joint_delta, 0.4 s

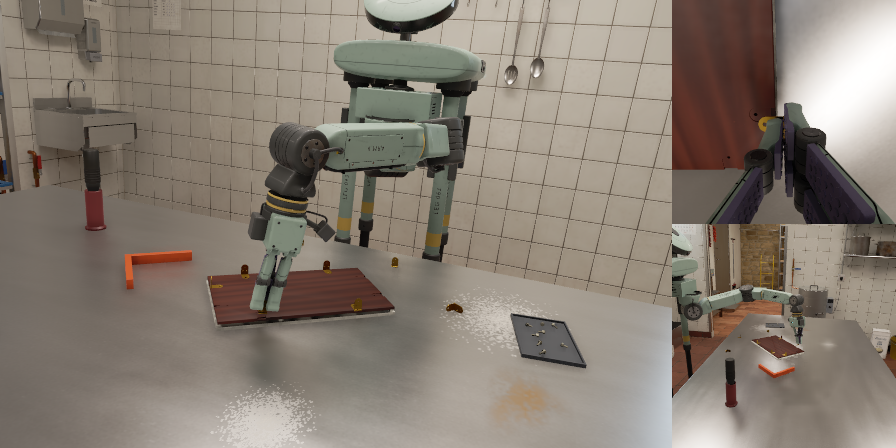R joints -36 105 97 68 70 80 -159, 883 -16 53, 11 -13 -99, 79 62 0, 0. Torso joints 544. Base. Camera 1533 310 403, -91 -30 -29, -34 94 8

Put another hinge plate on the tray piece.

R497498501508503494497501 B500500500
